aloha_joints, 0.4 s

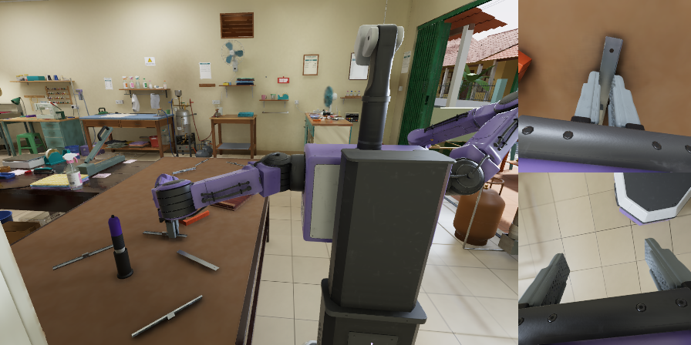R joints 155 46 12 112 -14 -100 55, 372 -330 176, -43 0 -90, 0 100 0, 94. L joints 98 127 70 99 56 92 -147, 200 664 18, 0 0 -100, -100 5 0, 16. Torso joints 683. Base. Camera -640 223 581, 94 10 -33, 11 -99 0
[1.709, 2.210, 1.214, 1.723, 0.976, 1.598, -2.559, 0.17, 2.706, 0.794, 0.218, 1.955, -0.237, -1.747, 0.968, 1.00, 0.683, 0.000, 0.000, 0.000]

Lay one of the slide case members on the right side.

[1.687, 2.206, 1.326, 1.770, 0.947, 1.722, -2.403, 0.00, 2.704, 0.793, 0.219, 1.954, -0.237, -1.747, 0.968, 1.00, 0.683, 0.000, 0.000, 0.000]
